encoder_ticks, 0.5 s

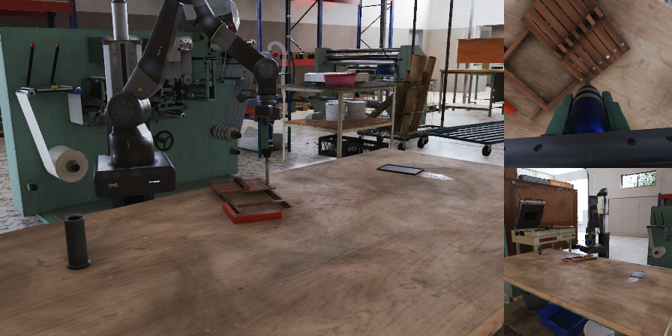R joints -68 35 93 -4 51 16, 310 400 158, 5 -2 -100, -81 59 -5, 36. Torso joints 439. Base. Camera 1676 -71 420, -93 29 -23, 30 95 -1
1280,2447,3106,2004,2630,2230,36,439,0,0,2048

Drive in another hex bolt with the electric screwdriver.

1306,2455,3085,2048,2650,2176,26,439,0,0,2048
